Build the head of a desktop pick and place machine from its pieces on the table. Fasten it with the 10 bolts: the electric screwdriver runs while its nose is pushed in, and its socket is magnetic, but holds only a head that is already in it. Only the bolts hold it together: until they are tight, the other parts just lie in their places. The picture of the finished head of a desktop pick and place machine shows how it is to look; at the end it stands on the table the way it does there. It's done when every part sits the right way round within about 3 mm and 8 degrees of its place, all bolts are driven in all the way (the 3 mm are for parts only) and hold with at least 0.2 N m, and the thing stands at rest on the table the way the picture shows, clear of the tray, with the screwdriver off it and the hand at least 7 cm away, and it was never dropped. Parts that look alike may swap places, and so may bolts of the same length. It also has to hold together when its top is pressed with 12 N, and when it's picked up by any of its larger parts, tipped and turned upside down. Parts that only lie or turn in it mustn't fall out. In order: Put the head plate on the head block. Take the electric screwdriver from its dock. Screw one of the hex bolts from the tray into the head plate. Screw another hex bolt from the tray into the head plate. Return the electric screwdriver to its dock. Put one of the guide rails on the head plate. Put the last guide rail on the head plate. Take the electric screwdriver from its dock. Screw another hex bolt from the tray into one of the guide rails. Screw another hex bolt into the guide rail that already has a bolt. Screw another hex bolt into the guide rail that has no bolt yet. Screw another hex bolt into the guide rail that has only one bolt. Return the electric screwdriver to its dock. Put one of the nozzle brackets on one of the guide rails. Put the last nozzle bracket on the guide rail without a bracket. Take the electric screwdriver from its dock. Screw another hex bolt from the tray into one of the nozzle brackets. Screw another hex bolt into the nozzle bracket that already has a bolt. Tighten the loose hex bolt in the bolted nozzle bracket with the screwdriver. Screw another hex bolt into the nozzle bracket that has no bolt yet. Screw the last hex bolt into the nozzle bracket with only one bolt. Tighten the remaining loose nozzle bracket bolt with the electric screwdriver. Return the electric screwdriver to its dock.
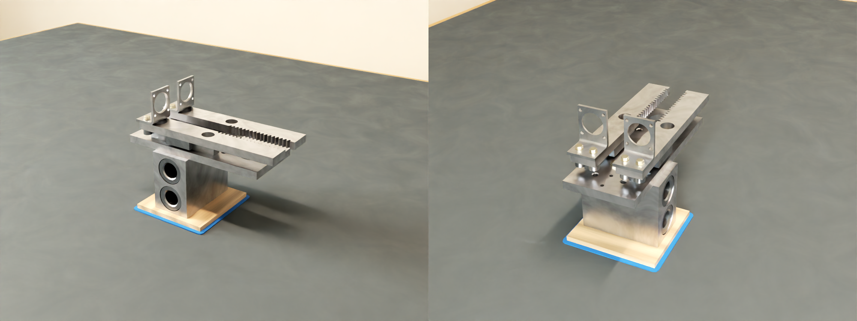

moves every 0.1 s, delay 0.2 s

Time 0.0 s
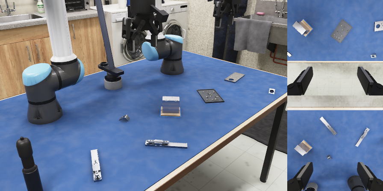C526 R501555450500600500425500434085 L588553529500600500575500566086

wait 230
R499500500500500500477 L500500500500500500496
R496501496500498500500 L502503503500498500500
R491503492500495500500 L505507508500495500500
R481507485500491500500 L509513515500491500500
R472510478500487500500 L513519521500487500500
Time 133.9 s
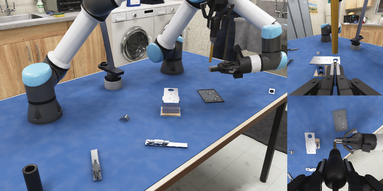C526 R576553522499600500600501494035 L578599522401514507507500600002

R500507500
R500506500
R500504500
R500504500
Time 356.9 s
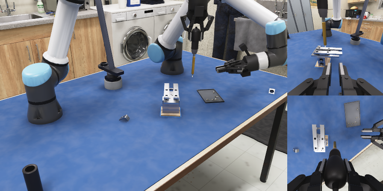C526 R551564513501600499600499494035 L587601524404527503503497600015

R460512482 L502513508503495482500
R461513483500500501500 L502513508503495482500
R468513486 L503513509503496481500
R477512490 L503513509503496481500
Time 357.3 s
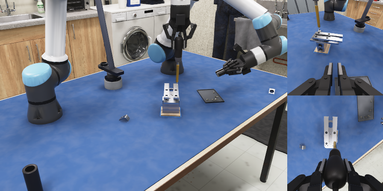C526 R533570505501600500600499494035 L588607527413549499495493600010

R486512494 L503513509502495481500
R494511497 L503513509502495481500
R499508499 L503513510503496481500
R500505500 L503513510503496481500
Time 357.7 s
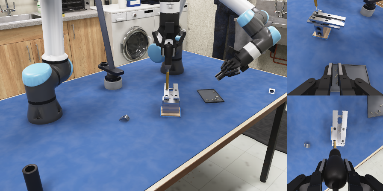C526 R526576502500600500600500494035 L590613531429571496486491599010

R500503500 L503512509503495482500
L502512509503495482500
L502513509503496481500
L503513509503496482500
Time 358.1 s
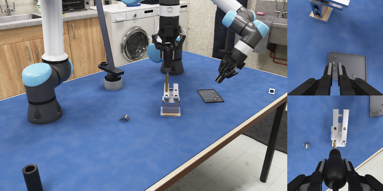C526 R526578502500600500600500494035 L591619536451587496477491597010

L503512509503496482500
L503512510503496482500
L503512509502496482500
L503513509502496482500
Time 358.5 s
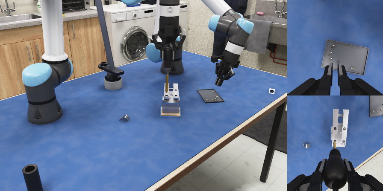C526 R526578502500600500600500494035 L592625539475597498469494595010

L502513508502496485500
L502514506502497488500
L501515503502499493500
L500515502501499497500
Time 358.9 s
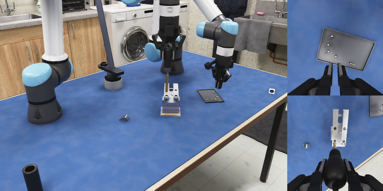C526 R526578502500600500600500494035 L594630543497600499463499593010

L500512501
L500507500
R500499500 L500504500
hold
